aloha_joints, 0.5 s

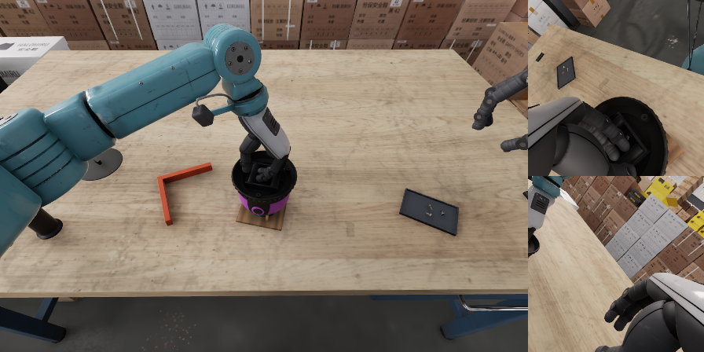R joints 54 93 -27 125 92 -52 11, 478 -339 252, 18 9 -98, 89 41 21, 29, tips 15 25 124, 24 69 126, 6 69 125. L joints 89 11 -71 76 84 -89 -40, 525 18 114, 7 33 -94, 20 92 34, 15, tips 16 -31 125, 24 -61 126, 6 -61 125. Torso joints 208. Base. Head 0 50. Camera 188 0 497, 64 0 -77, 0 -100 0
[1.549, 0.196, -1.239, 1.334, 1.469, -1.556, -0.699, 0.15, 0.016, -0.031, 0.125, 0.024, -0.061, 0.126, 0.006, -0.061, 0.125, 0.942, 1.631, -0.470, 2.178, 1.614, -0.907, 0.193, 0.31, 0.015, 0.025, 0.124, 0.024, 0.069, 0.126, 0.006, 0.069, 0.125, 0.208, 0.000, 0.000, 0.000, 0.001, 0.871]

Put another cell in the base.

[1.566, 0.202, -1.227, 1.354, 1.475, -1.574, -0.685, 0.00, 0.016, -0.045, 0.120, 0.023, -0.053, 0.123, 0.006, -0.057, 0.123, 0.942, 1.631, -0.470, 2.178, 1.614, -0.907, 0.192, 0.30, 0.015, 0.025, 0.124, 0.024, 0.068, 0.126, 0.006, 0.069, 0.125, 0.208, 0.000, 0.000, 0.000, 0.001, 0.872]
